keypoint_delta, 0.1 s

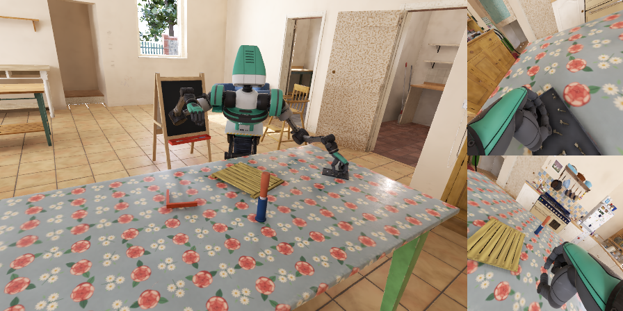R -158 415 1391, 13 97 -21, 50 -25 -83, 1, tips 18 35 106, 18 59 108, 6 44 74, -10 40 66, -21 39 59. L 665 667 1403, -10 98 -19, -89 0 46, 0, tips 18 -40 105, 19 -53 106, 7 -45 64, -10 -43 57, -22 -42 52. Base. Camera 1424, 2 38 92, 100 -6 0

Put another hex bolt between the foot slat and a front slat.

R500500500t500499500i500500500m500500500r500501499l500500500 L500502500500499500500499500t500497499i501504498m500500500r499499499l500500500
